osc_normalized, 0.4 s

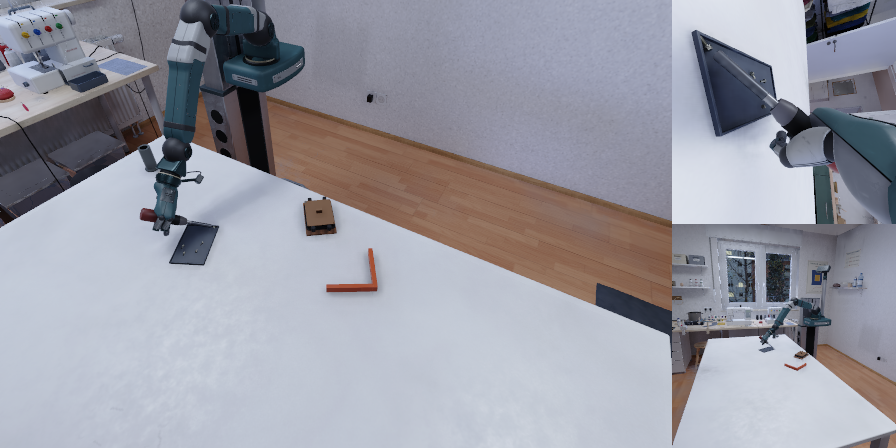R 182 -712 35, -35 -44 -83, 71 -70 7, 0, tips 35 65 102, 20 39 65, 6 40 64. Base. Camera 942 -1101 780, -31 63 -71, 89 46 2

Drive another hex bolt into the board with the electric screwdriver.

[0.000, 0.000, 0.000, 0.000, 0.000, 0.000, 1.00, 0.000, 0.000, 0.000, 0.000, 0.000, 0.000, -0.001, 0.002, 0.006, 0.000, 0.000, 0.000]
